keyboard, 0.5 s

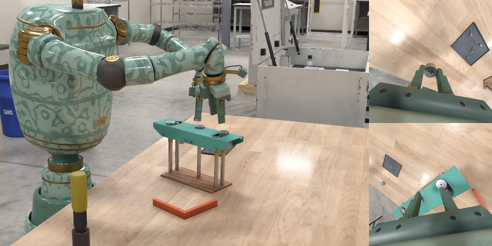R 105 407 1595, 11 94 31, 38 25 -89, 46. L 61 544 2118, -8 97 -22, 10 -21 -97, 30. Base. Camera 635, 0 26 97, 100 -1 0

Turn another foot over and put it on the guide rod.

R> a43 r49 w25 i41 e17 j1 L> a1 r52 s100 k18 e5 j4 x10
